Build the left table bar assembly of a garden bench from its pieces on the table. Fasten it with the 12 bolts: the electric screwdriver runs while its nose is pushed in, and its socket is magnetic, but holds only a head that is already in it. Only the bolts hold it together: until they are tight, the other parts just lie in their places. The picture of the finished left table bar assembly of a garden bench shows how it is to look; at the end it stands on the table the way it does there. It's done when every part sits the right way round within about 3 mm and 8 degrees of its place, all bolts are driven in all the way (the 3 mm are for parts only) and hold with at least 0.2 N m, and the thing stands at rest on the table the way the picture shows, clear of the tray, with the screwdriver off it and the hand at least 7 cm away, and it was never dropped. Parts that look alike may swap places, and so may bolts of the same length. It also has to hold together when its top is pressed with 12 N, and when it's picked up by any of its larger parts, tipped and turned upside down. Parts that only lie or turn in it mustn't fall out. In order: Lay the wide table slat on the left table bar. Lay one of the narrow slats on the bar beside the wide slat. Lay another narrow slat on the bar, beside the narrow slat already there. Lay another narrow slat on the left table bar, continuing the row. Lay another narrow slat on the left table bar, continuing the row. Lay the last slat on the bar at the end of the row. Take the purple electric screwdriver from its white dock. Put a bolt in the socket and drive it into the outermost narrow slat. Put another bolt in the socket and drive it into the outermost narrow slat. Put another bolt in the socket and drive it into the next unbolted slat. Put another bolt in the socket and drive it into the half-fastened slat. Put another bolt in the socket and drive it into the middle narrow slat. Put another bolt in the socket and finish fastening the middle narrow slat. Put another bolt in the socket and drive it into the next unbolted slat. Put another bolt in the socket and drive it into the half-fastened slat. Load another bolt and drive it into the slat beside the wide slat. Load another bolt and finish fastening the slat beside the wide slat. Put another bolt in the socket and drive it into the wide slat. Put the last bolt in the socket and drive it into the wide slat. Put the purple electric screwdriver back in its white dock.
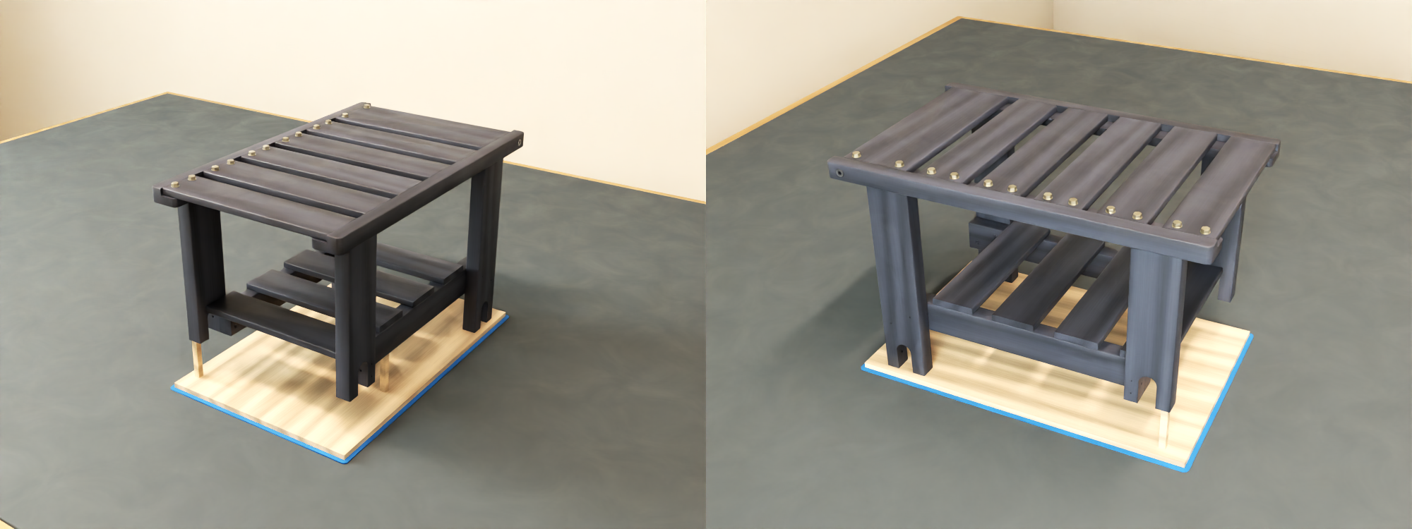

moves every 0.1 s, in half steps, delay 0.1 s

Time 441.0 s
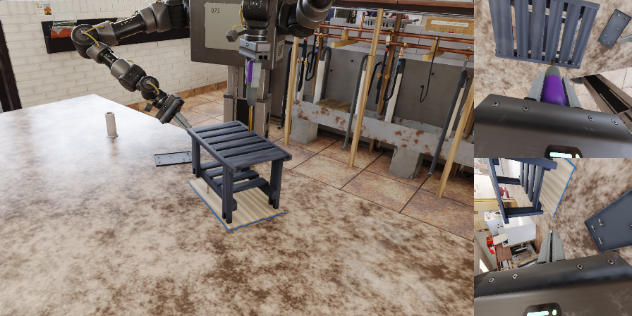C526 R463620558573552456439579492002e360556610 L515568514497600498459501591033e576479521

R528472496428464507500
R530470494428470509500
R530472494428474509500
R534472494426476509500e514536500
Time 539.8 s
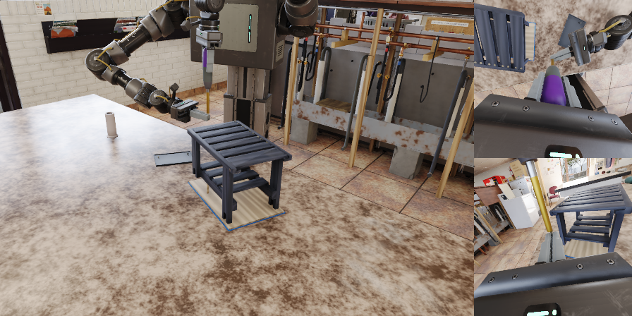C526 R480609554585510449449500414002e369577615 L479566554496600499459500591033e534473530

L502510500
R502494500498498498500 L502510500
L502510500
L502510500
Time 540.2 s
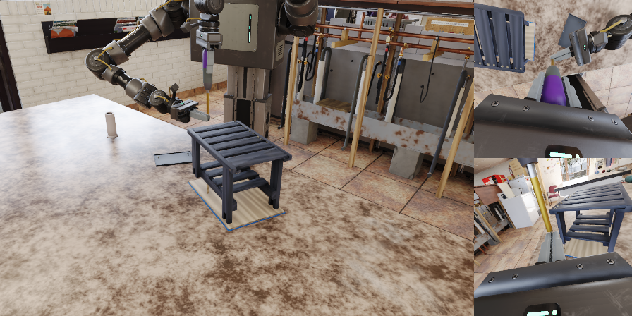C526 R480609554586510449449500414002e369577615 L479568554497600499459500591033e533474530

hold
L500504502
L500500502
L500496502
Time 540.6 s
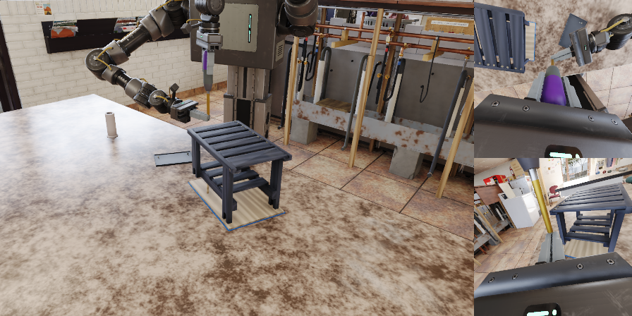C526 R480609553586510450449500414001e369577615 L479568554496600498459500591033e533474530

R500496502 L500496500
L502498500
hold
hold
